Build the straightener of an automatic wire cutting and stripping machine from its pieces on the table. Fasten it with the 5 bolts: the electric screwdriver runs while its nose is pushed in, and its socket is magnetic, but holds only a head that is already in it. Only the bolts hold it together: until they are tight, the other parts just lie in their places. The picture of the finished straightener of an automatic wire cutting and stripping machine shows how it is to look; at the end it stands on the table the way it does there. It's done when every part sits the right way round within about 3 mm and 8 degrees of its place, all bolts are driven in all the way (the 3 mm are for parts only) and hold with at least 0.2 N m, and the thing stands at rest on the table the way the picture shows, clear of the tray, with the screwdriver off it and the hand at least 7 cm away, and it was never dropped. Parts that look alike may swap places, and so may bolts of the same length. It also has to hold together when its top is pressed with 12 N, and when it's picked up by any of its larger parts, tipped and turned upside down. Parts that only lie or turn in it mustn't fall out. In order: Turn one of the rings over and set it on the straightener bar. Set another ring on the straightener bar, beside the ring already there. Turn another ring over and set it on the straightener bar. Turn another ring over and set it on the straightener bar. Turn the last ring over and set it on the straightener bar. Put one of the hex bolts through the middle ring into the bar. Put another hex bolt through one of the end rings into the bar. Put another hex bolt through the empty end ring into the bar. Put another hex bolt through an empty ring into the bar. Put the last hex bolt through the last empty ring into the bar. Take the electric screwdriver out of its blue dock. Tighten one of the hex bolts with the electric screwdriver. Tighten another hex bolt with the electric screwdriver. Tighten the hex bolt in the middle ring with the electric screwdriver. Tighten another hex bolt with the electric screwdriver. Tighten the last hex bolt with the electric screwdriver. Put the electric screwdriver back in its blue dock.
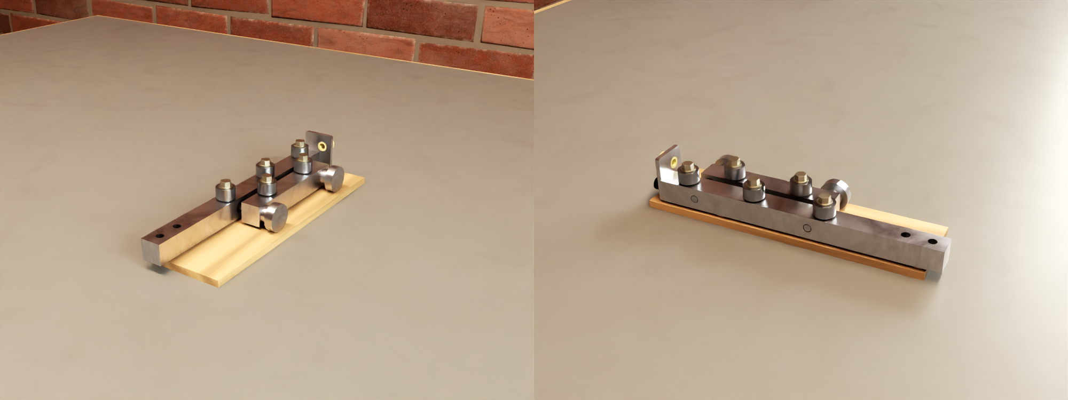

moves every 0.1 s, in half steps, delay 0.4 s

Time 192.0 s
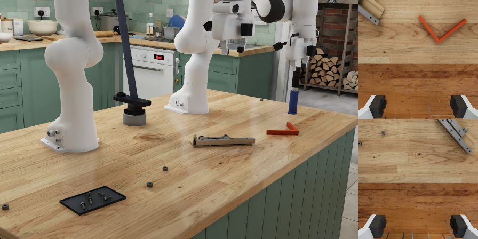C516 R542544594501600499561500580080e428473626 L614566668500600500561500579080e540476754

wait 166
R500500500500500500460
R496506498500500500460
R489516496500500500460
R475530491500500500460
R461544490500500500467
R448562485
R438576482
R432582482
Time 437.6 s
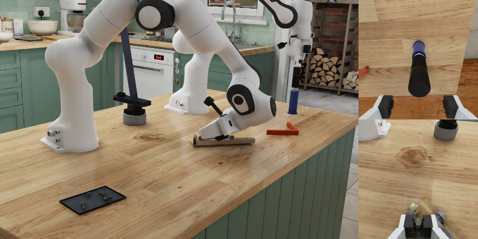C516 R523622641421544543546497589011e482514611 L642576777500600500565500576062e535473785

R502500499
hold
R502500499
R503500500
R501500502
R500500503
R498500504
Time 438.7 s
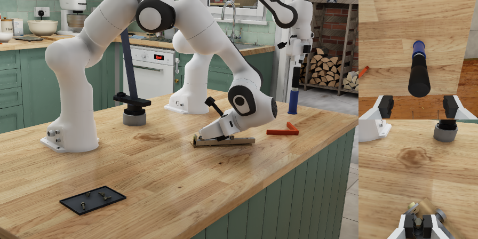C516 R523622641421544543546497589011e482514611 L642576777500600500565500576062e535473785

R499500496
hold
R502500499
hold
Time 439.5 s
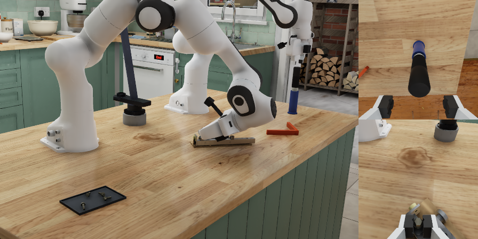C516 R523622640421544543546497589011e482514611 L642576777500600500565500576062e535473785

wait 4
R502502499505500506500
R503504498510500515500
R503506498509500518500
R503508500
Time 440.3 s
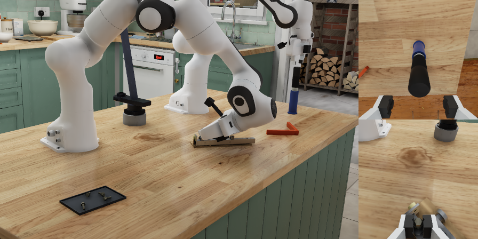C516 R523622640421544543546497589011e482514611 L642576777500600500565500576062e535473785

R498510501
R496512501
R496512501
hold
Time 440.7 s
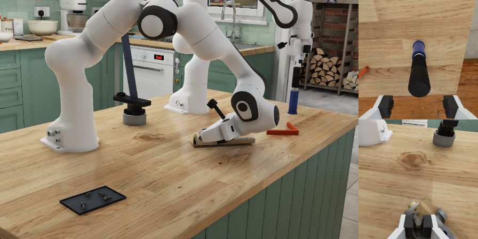C516 R524623640418536545547495588011e484520610 L642576777500600500565500576062e535473785

hold
hold
hold
hold
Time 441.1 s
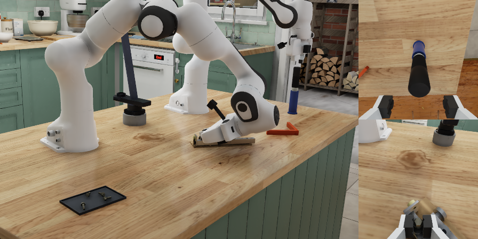C516 R524623640419538545546494588011e484519610 L642576777500600500565500576062e535473785

hold
hold
R494508502
R492508503
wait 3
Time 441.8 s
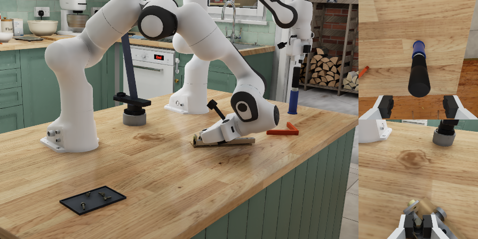C516 R524623640419538545546493588011e484519610 L642576777500600500565500576062e535473785

hold
hold
hold
hold
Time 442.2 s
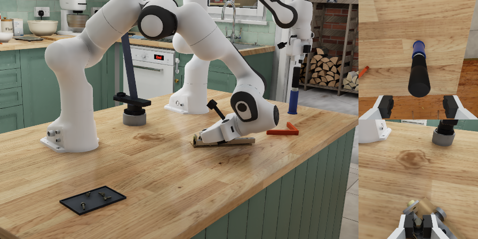C516 R524623640419538545547494588011e484519610 L642576777500600500565500576062e535473785

R491510502
R490510503
hold
R490508503
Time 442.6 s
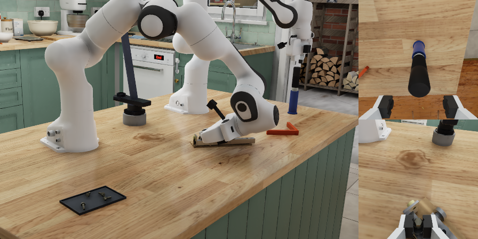C516 R524623640419538545547494588011e484519610 L642576777500600500565500576062e535473785

hold
hold
hold
hold
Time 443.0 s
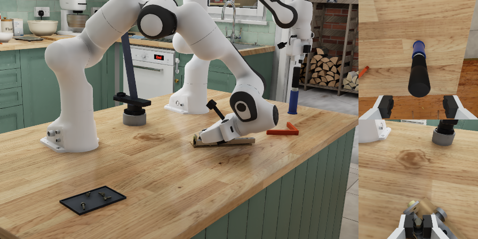C516 R524623640420538546547494588011e484518609 L642576777500600500565500576062e535473785

hold
hold
hold
hold
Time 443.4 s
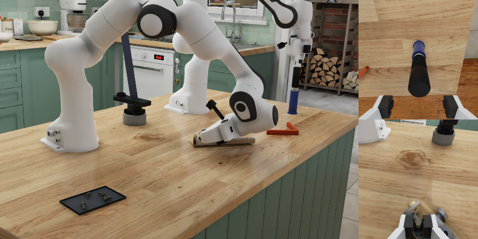C516 R523623640420538546547494588011e484518609 L642576777500600500565500576062e535473785

hold
hold
hold
hold
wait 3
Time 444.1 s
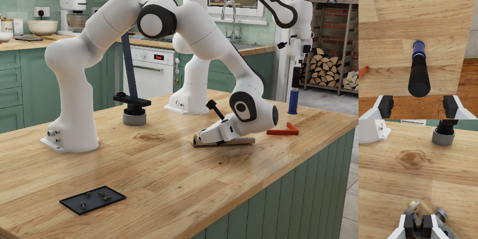C516 R523623640420538546547494588011e484518609 L642576777500600500565500576062e535473785

hold
hold
hold
hold
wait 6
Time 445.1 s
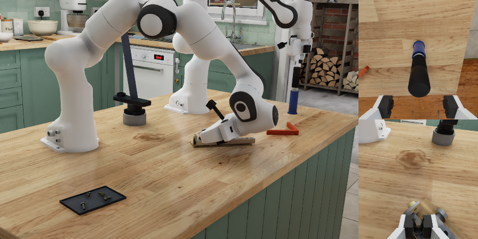C516 R523623640420538546547494588011e484518609 L642576777500600500565500576062e535473785

hold
hold
hold
hold
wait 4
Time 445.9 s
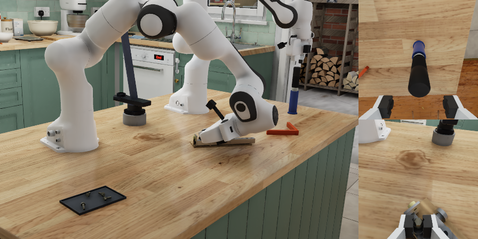C516 R523623640420538546547494588011e484518609 L642576777500600500565500576062e535473785

hold
hold
hold
hold
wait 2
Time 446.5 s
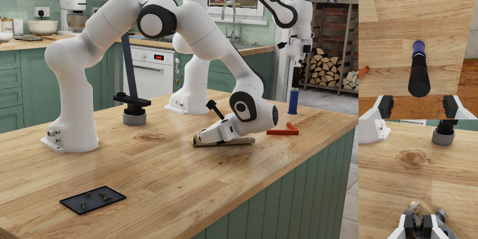C516 R523623640420538546547494588011e484518609 L642576777500600500565500576062e535473785

hold
hold
hold
hold
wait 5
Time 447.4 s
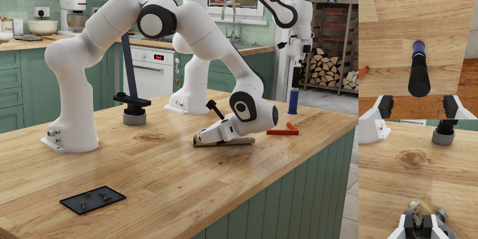C516 R523623640420538546547494588011e484518609 L642576777500600500565500576062e535473785

hold
hold
hold
hold
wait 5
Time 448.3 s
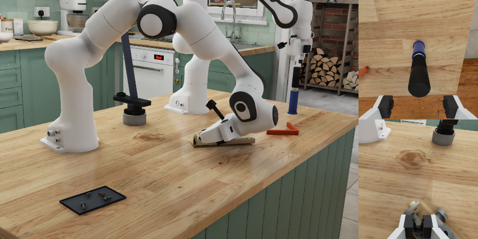C516 R523623640420538546547494588011e484518609 L642576777500600500565500576062e535473785

hold
hold
hold
hold
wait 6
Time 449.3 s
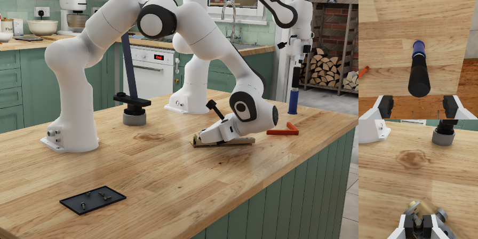C516 R523623640420538546547494588011e484518609 L642576777500600500565500576062e535473785

hold
hold
hold
hold
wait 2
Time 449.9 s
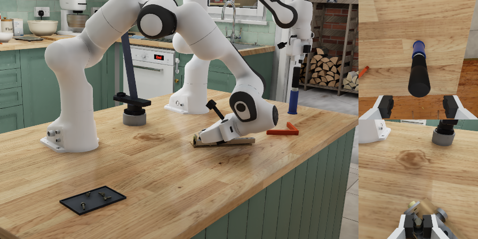C516 R523623640420538546547494588011e484518609 L642576777500600500565500576062e535473785

hold
hold
hold
hold
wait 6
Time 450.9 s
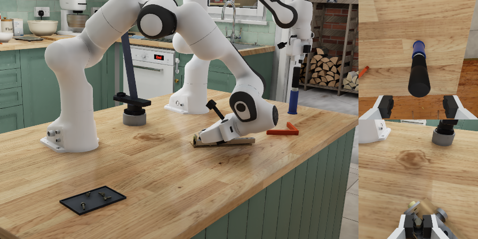C516 R523623640420538546547494588011e484518609 L642576777500600500565500576062e535473785

hold
hold
hold
hold
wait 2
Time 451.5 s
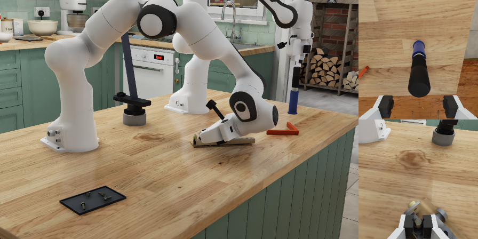C516 R523623640420538546547494588011e484518609 L642576777500600500565500576062e535473785

hold
hold
hold
hold
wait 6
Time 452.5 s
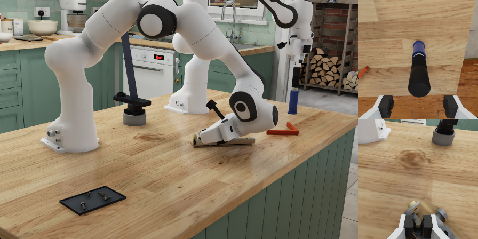C516 R523623640420538546547494588011e484518609 L642576777500600500565500576062e535473785

hold
hold
hold
hold
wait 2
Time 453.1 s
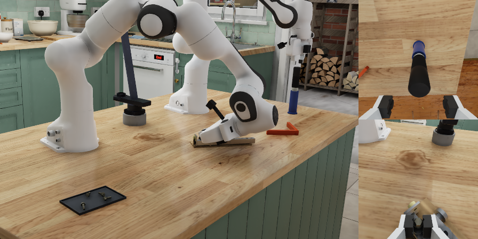C516 R523623640420538546547494588011e484518609 L642576777500600500565500576062e535473785

hold
hold
hold
hold
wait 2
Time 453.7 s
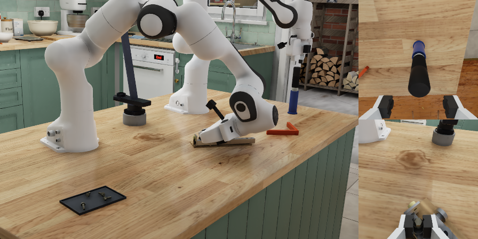C516 R523623640420538546547494588011e484518609 L642576777500600500565500576062e535473785

hold
hold
hold
hold
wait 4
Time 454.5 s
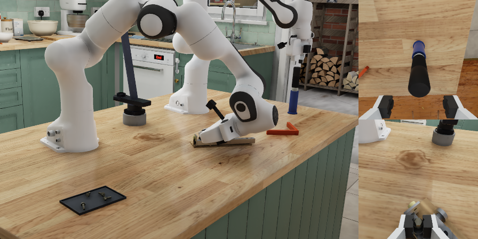C516 R523623640420538546547494588011e484518609 L642576777500600500565500576062e535473785

hold
hold
hold
hold
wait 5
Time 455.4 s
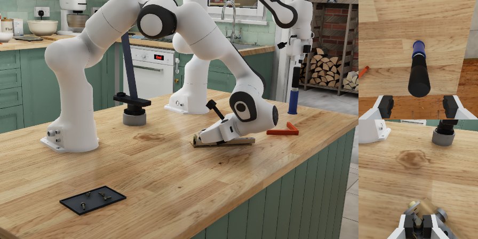C516 R523623640420538546547494588011e484518609 L642576777500600500565500576062e535473785

hold
hold
hold
hold
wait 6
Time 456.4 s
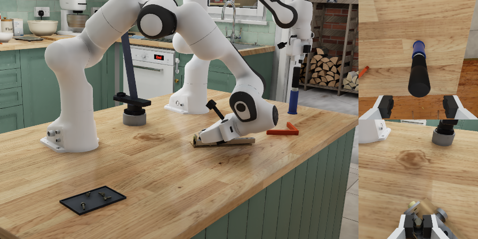C516 R523623640420538546547494588011e484518609 L642576777500600500565500576062e535473785

hold
hold
hold
hold
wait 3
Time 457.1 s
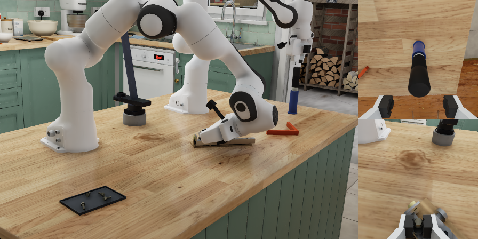C516 R523623640420538546547494588011e484518609 L642576777500600500565500576062e535473785

hold
hold
hold
hold
hold
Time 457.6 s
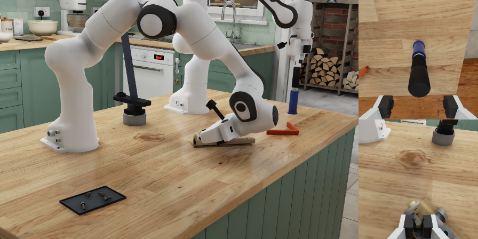C516 R523623640420538546547494588011e484518609 L642576777500600500565500576062e535473785

hold
hold
hold
hold
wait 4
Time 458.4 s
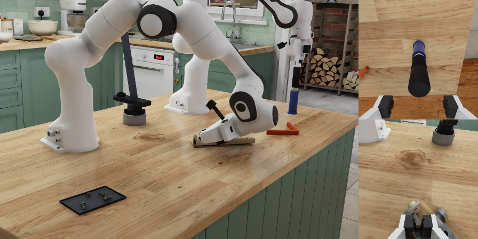C516 R523623640420538546547494588011e484518609 L642576777500600500565500576062e535473785

hold
hold
hold
hold
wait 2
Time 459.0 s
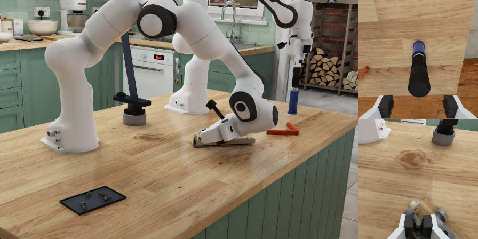C516 R523623640420538546547494588011e484518609 L642576777500600500565500576062e535473785

hold
hold
hold
hold
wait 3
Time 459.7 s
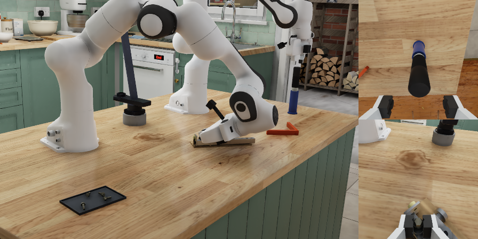C516 R523623640420538546547494588011e484518609 L642576777500600500565500576062e535473785

hold
hold
hold
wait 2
R494506502499496511500
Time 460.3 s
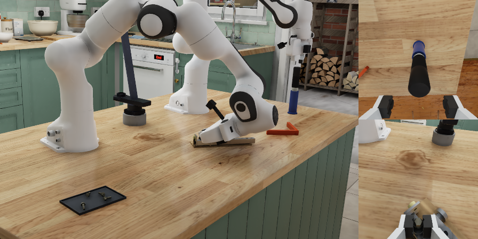C516 R523623640420538546547494588011e484518609 L642576777500600500565500576062e535473785

R496504501499498508500
R497502502498500504500
R498500501498500501500
R500498500500500500500
R502496499
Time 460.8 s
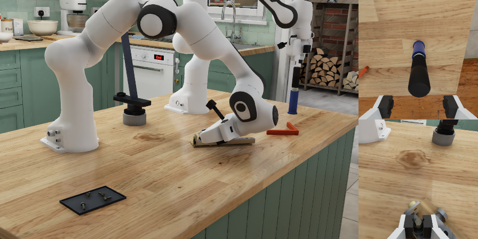C516 R523623640419538546547494588011e484518609 L642576777500600500565500576062e535473785

R502494499
R502492499
R500490500
R500488500
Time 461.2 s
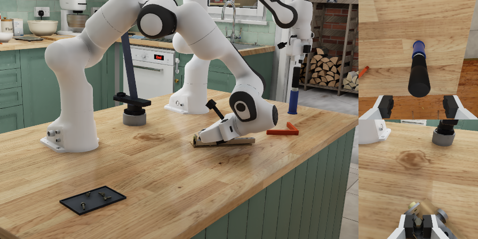C516 R523623640420538546547494588011e484518609 L642576777500600500565500576062e535473785

R502486499
R502484499
R501486502500504500500
R502488503499508498500
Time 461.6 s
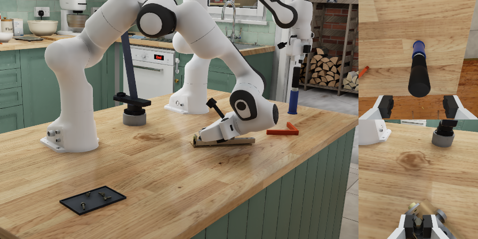C516 R523622640420538546547494588011e483517609 L642576777499600500565500576062e535473785

R507488499498516497500
R514486499496524495500
R523490497493530495500
R528492496492534496500
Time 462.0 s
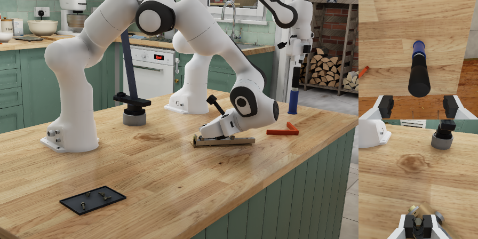C516 R524619640420538547549494587011e482515609 L642576777499600500565500576062e535473785

R530496497492536496500
R532496495493538495500
R532498498492536496500
R531500494492536496500
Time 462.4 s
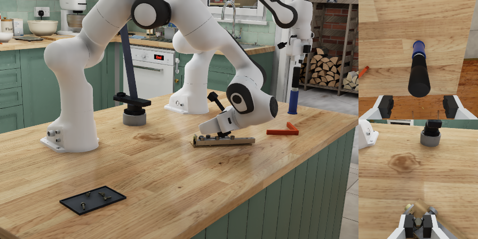C516 R527616640431542559563496577011e478510607 L642576777499600500565500576062e535473785

R529502498493534498500
R529502495492532499500
R523504497493526498500
R516504495496520498500
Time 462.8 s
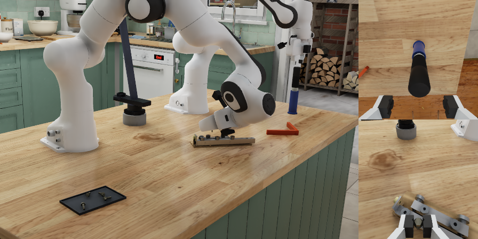C516 R534616639450547572581498558011e475506606 L642576777500600500565500576062e535473785

R509506498497512500500
R506506501497506500500
R504504502
R503502500500502500500
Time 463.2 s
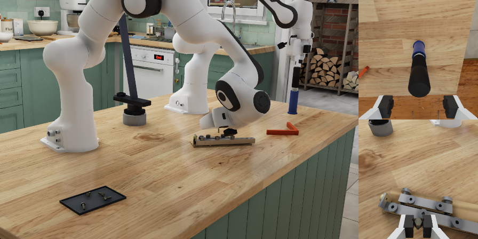C516 R539616639466552579592499540011e473503606 L642576777500600500565500576062e535473785

R500500500
hold
hold
hold
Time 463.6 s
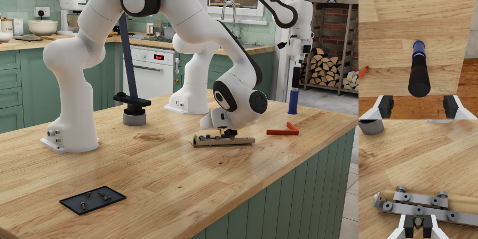C516 R540617638470553580593500536011e473504606 L642576777500600500565500576062e535473785

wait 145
R497502510
R495504519500500497500
R491504527502500496500
R489506529502500496500
R493510521
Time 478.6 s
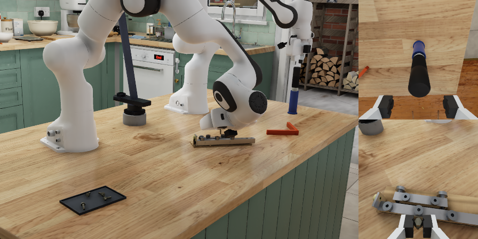C516 R540617639470552580594500535011e473503606 L642576777500600500565500576062e535473785

R497510510
R500510500
R498510501
R498510501
